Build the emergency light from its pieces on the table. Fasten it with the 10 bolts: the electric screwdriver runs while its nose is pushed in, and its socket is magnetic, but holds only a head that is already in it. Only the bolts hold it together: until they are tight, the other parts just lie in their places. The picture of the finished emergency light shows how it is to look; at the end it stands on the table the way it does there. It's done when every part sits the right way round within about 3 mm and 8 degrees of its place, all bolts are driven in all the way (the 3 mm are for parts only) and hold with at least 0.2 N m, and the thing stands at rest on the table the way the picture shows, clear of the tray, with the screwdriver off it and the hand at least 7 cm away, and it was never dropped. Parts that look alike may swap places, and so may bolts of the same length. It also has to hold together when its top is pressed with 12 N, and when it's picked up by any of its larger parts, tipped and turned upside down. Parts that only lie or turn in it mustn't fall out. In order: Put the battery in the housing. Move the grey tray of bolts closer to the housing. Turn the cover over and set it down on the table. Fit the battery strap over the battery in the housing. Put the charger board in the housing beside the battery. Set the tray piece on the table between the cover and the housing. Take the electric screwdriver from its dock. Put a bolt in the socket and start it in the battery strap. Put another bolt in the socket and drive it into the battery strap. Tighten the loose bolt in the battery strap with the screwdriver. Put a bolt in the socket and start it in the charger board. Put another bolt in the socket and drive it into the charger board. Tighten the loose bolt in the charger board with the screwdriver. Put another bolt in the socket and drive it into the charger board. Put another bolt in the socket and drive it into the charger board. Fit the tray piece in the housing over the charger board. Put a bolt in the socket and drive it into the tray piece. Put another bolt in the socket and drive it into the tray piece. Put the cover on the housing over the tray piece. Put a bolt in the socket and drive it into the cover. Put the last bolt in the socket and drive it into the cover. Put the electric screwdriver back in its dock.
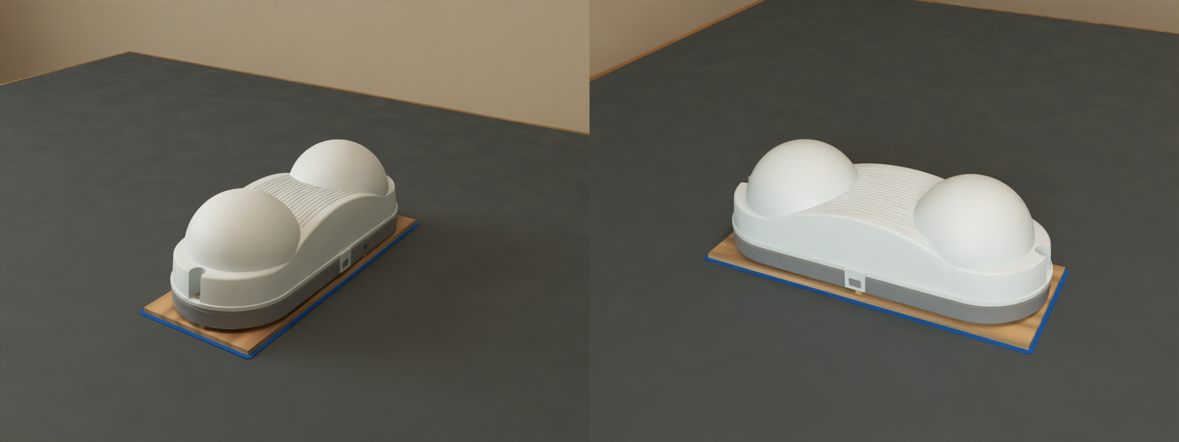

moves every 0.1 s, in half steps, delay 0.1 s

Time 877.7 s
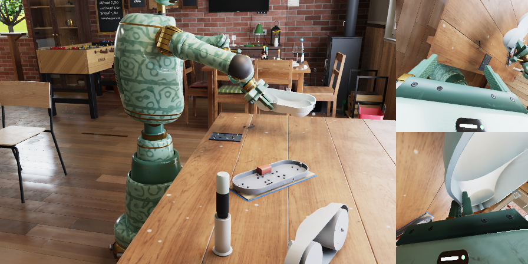C518 R583594626573568491557448563005e537539563 L546576734522582447502446416110e466528792

R483500533519478485500 L503500480480496497500
R485498533521478485500 L501502482480496497500
R486498536523476486500 L501502482480496497500
R485498537522476488500 L503500482478496498500
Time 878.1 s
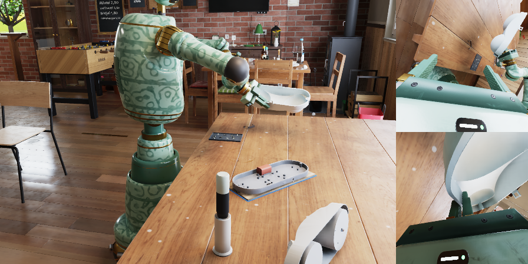C518 R580594634579560513540433563005e534541559 L547576730525573437503434425110e465532792

R487498538522478489500 L503502482478496498500
R487498538524478490500e493498490 L503500482480496497500
R485498537524478490500 L503500482480496497500
R485496537524478490500 L505500481480496498500
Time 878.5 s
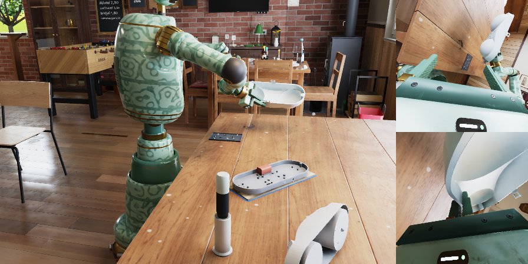C518 R576594643579547538522419555005e531542556 L548577726529561426504422438110e463537792

R485498539523478492500 L505500483480496498500
R485498539524476494500 L503500482480498497500
R484500541526476497500 L503500482480498497500
R484498543526478497500 L503500482480496498500
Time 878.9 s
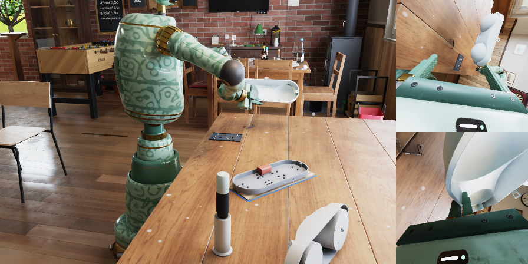C518 R573594651574537557510411544005e530543555 L549577723531550419504414449110e462540791

R485496546524478496500 L505500483480496498500
R485494546525478499500 L505502483480496497500
R483496545525478499500 L505502483480496497500
R483496545525478499500e502520515 L505500483480496498500
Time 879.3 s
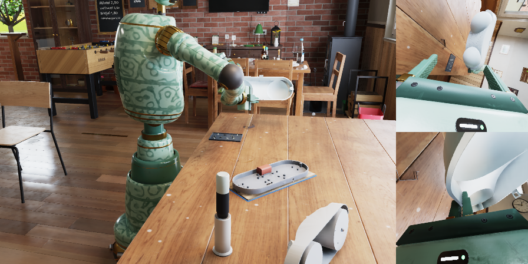C518 R570593661563524574503404529005e529547556 L550578719534537413504408462110e462546789

R483494545525478501500 L502500484480496498500e494536486
R481494547524478503500 L504500485480496497500e491544481
R478494548524478503500 L503500482480496498500e490550476
R479492546524478505500 L503498482480496498500
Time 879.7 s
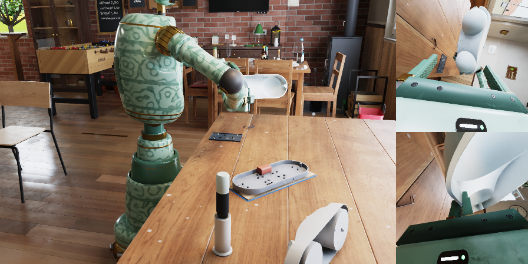C518 R566592671549510586500401511005e530552560 L551578716537523410503403476110e460554786

R479492546523478506500 L505498483480496497500e489548472
R479492546525478507500 L504498485480496497500
R477494544523478506500 L502500484480496498500e490548468
R478492542521480506500 L502500486480496498500
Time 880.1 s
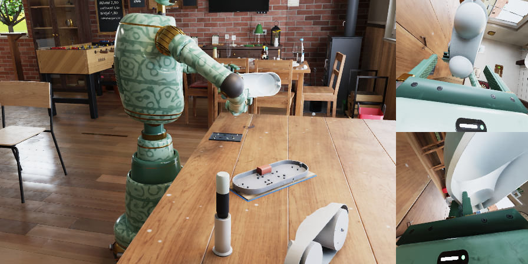C518 R561592681534496594505400494005e531557566 L552578712540509409502400491110e459563780

R483492533517484505500 L503500490486496498500e493534473
R488494521513488504500 L502498494490498497500
R493496510 L499498496
hold
